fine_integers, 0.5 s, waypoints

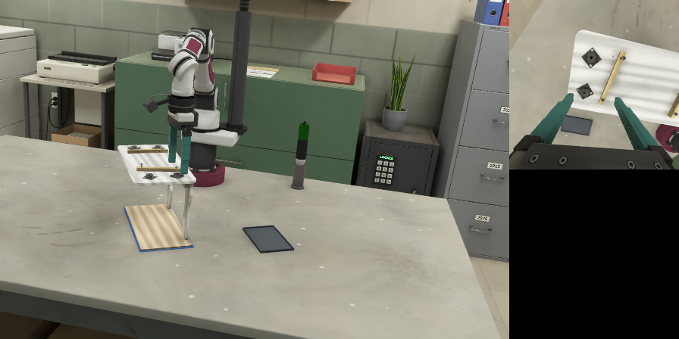R 495 72 218, 0 -1 -100, -79 -62 1, 79. Camera 1778 473 669, -94 -15 -32, -19 98 9
49510,7219,21814,28140,-13723,21,7873

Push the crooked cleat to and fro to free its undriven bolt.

50276,5612,21692,27556,-14864,5,7873
